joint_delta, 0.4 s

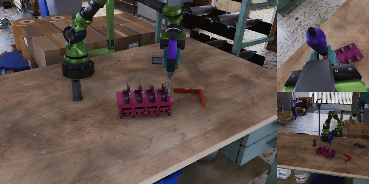R joints -30 37 0 71 -70 74 69, 568 152 228, 56 -47 -69, -64 -77 0, 31. Camera 1270 -463 631, -72 49 -49, 55 84 2

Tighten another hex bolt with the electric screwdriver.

R501502501503501496505469
